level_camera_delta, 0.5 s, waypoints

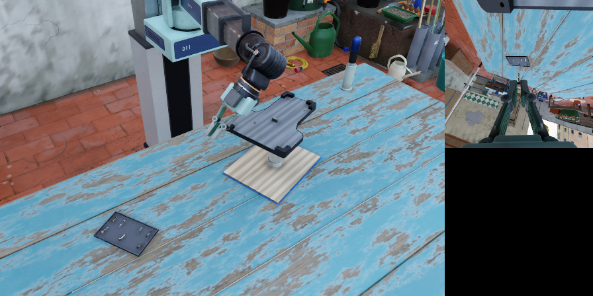R -22 631 805, -59 75 -29, 70 31 -64, 6. Base. Camera 878, 0 65 76, 100 0 0

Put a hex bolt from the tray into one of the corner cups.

R665483610455489528499
